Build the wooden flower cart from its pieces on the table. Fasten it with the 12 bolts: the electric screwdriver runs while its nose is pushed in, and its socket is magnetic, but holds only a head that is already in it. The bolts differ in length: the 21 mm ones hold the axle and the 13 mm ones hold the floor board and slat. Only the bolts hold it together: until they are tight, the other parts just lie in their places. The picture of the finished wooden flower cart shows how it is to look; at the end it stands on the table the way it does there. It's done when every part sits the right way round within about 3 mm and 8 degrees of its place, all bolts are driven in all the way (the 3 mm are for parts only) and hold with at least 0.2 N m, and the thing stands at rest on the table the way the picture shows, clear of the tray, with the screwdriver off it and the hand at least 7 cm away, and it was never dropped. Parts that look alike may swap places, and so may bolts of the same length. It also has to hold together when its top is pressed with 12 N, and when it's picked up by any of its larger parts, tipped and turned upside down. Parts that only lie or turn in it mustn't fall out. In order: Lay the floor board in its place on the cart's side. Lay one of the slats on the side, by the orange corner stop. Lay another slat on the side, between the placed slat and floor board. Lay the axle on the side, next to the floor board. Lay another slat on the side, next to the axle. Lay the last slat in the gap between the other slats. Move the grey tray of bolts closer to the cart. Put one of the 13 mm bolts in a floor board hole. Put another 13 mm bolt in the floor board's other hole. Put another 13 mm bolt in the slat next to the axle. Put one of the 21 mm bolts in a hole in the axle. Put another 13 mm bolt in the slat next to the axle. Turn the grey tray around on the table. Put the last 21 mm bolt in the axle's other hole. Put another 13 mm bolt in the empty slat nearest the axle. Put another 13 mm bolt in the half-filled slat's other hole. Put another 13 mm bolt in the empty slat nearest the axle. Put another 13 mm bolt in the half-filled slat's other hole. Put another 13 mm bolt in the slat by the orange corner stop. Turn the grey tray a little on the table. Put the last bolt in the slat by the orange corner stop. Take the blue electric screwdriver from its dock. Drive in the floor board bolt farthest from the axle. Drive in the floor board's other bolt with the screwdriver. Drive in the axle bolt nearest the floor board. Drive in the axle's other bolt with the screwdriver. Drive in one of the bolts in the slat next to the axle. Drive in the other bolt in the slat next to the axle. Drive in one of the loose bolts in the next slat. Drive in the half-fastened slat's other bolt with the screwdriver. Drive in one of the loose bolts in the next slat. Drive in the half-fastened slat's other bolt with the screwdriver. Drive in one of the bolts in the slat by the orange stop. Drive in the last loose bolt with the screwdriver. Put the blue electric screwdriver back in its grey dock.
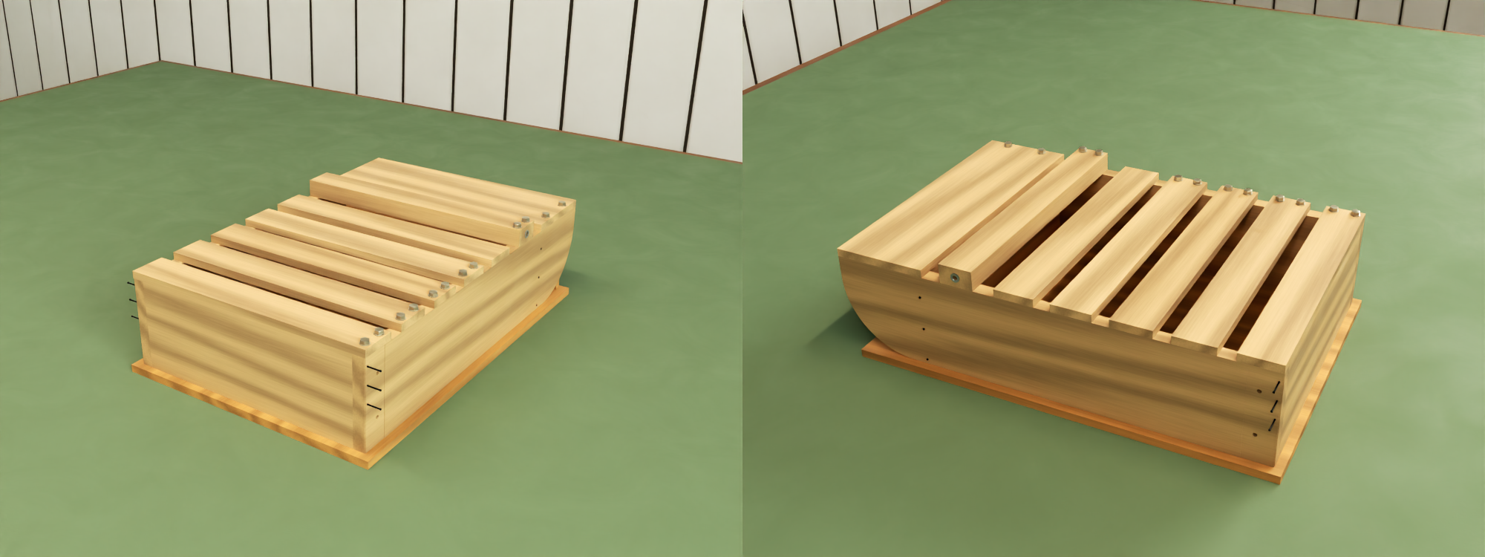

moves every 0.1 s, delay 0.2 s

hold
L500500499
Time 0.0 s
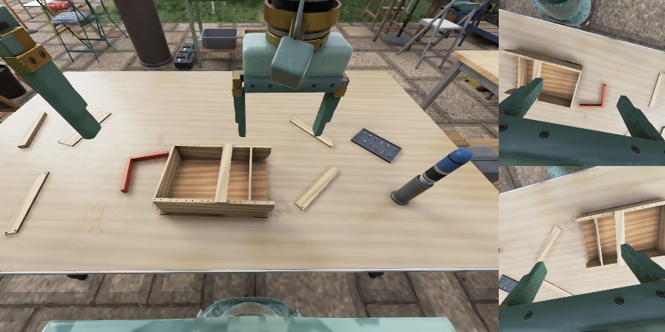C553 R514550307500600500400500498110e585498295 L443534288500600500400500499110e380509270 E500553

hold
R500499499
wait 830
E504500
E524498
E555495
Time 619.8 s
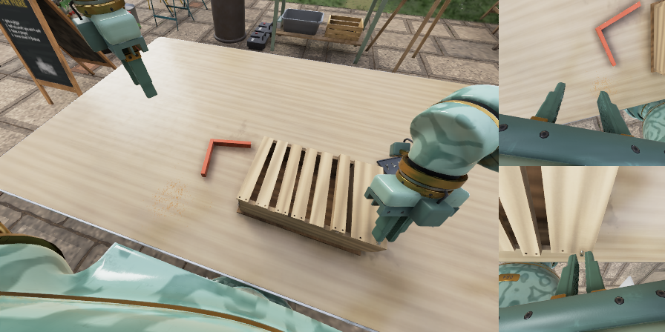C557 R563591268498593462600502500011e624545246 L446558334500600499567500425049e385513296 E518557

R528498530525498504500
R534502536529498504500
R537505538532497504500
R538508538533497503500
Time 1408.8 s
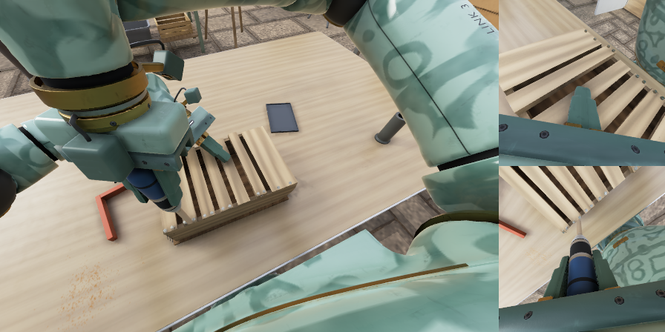C557 R471558275498598480600500491032e533512325 L487592316574557465457500410000e412549272 E476557

R502501504
R502501503
R502501502
R501502501
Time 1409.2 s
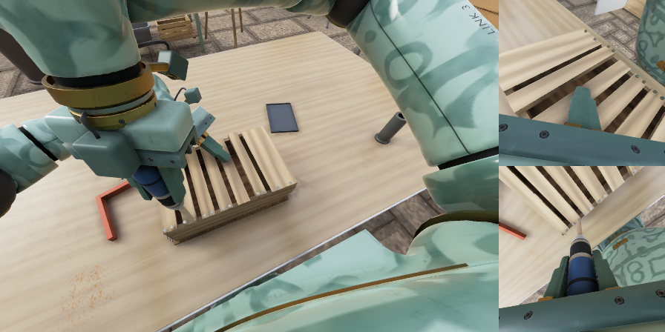C557 R472558277498598480600500491032e534513326 L487592316574557464457500410000e412549272 E476557

R500502500
R499502500
hold
R499501500
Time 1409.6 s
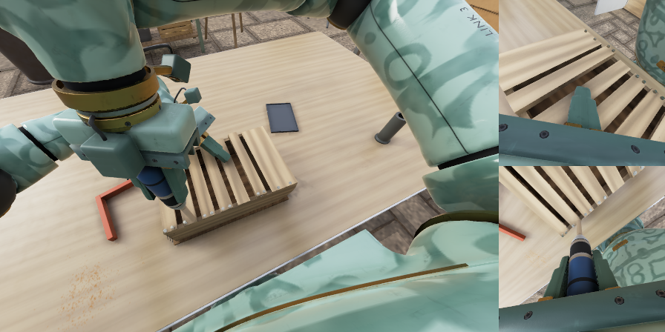C557 R472559277498598480600500491032e534514326 L487592316574557465457500410000e412549272 E476557

hold
R499501500
hold
hold
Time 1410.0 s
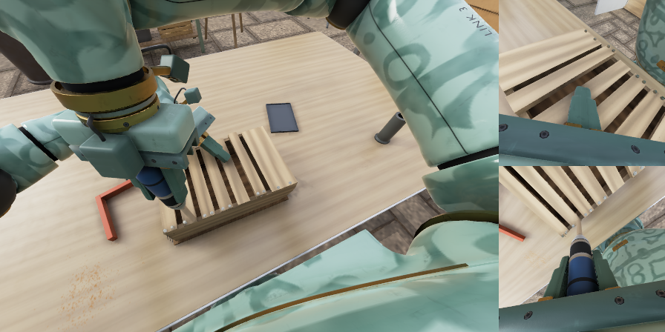C557 R472560277499598480600499491032e534513326 L487592316574557465457500410000e412549272 E476557

R499501500
hold
hold
hold
hold
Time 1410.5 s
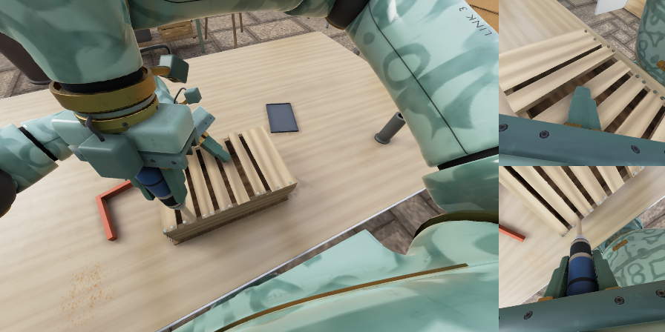C557 R472560277499598480600499491032e533513326 L487592316574557465457500410000e412549272 E476557

hold
hold
hold
hold
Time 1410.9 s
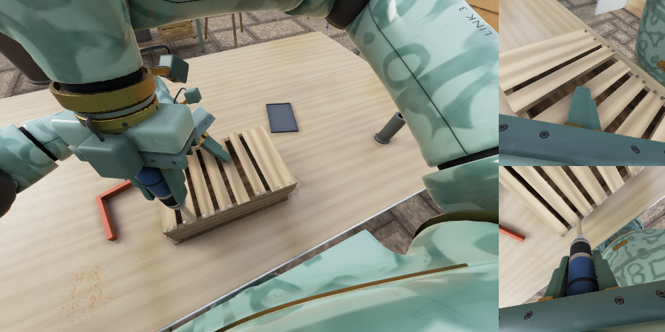C557 R472560277499598480600499491032e533513326 L487592316574557465457500410000e412549272 E476557

hold
hold
hold
hold
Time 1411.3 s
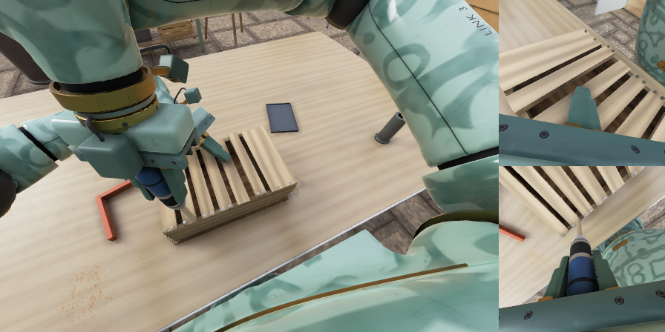C557 R472560277499598480600499491032e533513326 L487592316574557465457500410000e412549272 E476557

hold
hold
hold
hold
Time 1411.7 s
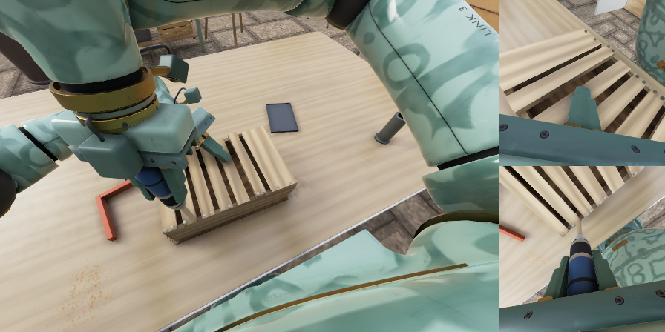C557 R472560277499598480600499491032e533513326 L487592316574557465457500410000e412549272 E476557

hold
hold
hold
hold
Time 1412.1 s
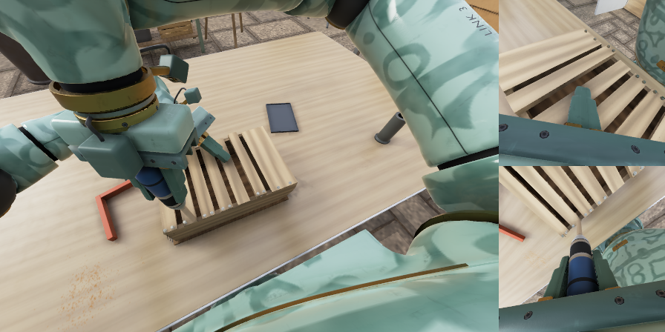C557 R472560277499598480600499491032e533513326 L487592316574557465457500410000e412549272 E476557

hold
R499500500
R499498501
R499496500
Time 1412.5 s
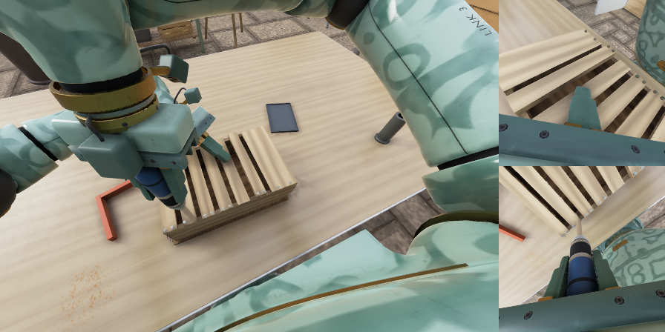C557 R472559277499598480600499491032e533513326 L487592316574557465457500410000e412549272 E476557

R500494500
R501494499
R500495499
R499497497
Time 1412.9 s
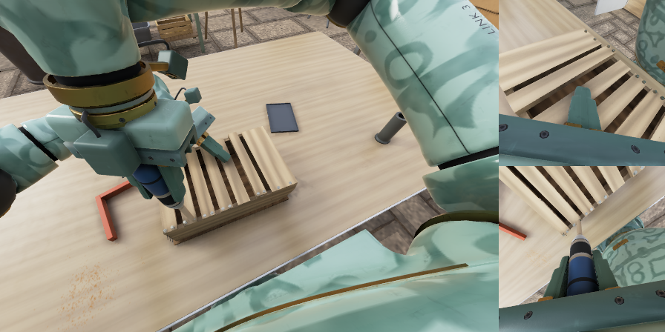C557 R472558277498598480600500491032e534513325 L487591316574557465457500410000e412549272 E476557

R499499496
R499499497
R499499499
hold
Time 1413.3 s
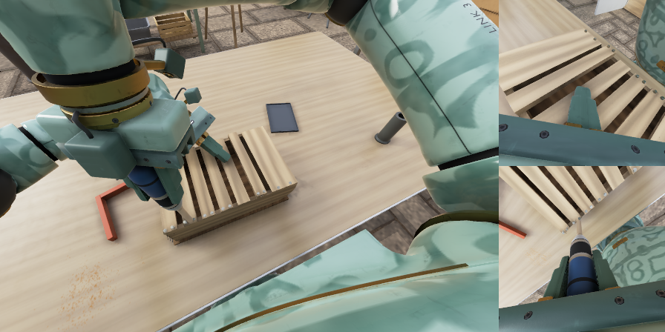C557 R471557275498598480600500491032e533512325 L487592316574557465457500410000e412549272 E476557

hold
hold
hold
hold
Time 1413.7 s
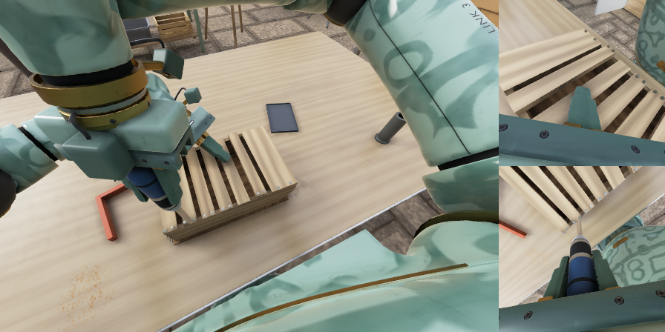C557 R471557275498598480600500491032e533512325 L487592316574557465457500410000e412549272 E476557

hold
hold
hold
hold
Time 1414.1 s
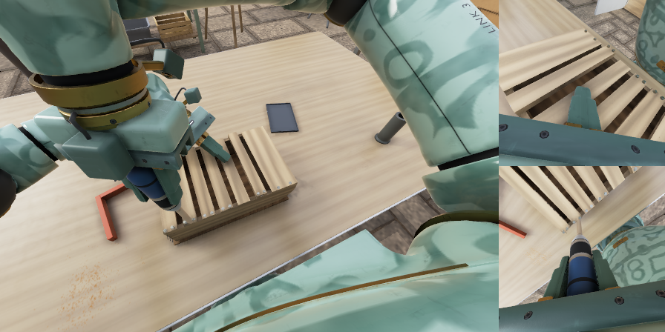C557 R471557275498598480600500491032e533512325 L487592316574557465457500410000e412549272 E476557

hold
hold
hold
hold
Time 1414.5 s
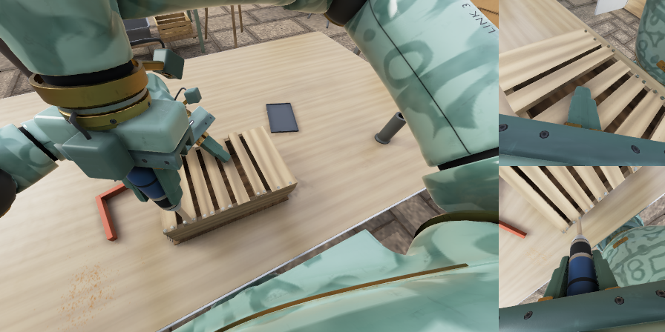C557 R471557275498598480600500491032e533512325 L487592316574557465457500410000e412549272 E476557

hold
hold
hold
hold
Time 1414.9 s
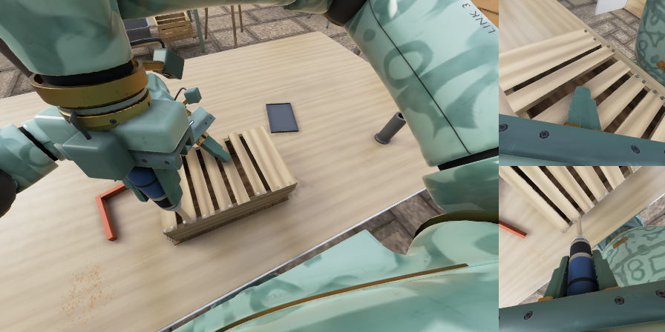C557 R471557275498598480600500491032e533512325 L487592316574557465457500410000e412549272 E476557

hold
hold
hold
hold
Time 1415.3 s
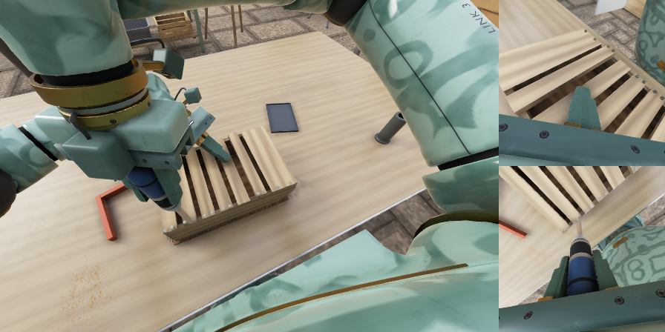C557 R471557275498598480600500491032e533512325 L487592316574557465457500410000e412549272 E476557

hold
hold
hold
hold
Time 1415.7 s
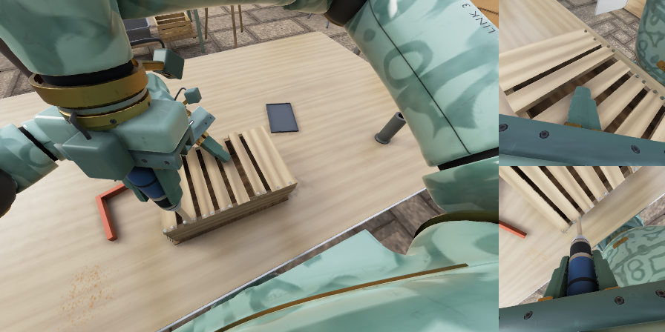C557 R471557275498598480600500491032e533512325 L487592316574557465457500410000e412549272 E476557

hold
hold
hold
hold
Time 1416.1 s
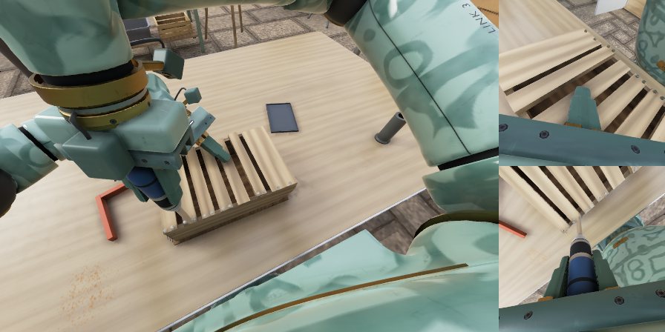C557 R471557275498598480600500491032e533512325 L487592316574557465457500410000e412549272 E476557

hold
hold
hold
hold
